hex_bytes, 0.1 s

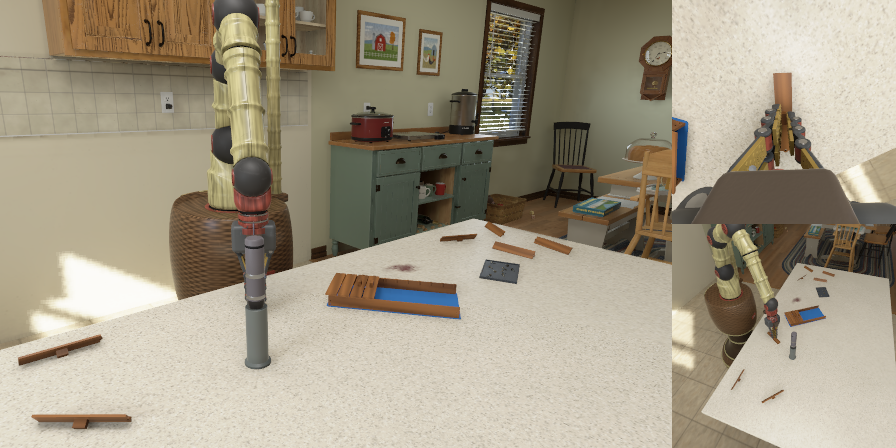R -171 446 960, 0 100 -1, -98 0 -18, 7. Base. Camera 474, 0 27 96, 100 -2 0

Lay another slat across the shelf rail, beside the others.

7FC7D97718007FD839F77800800800
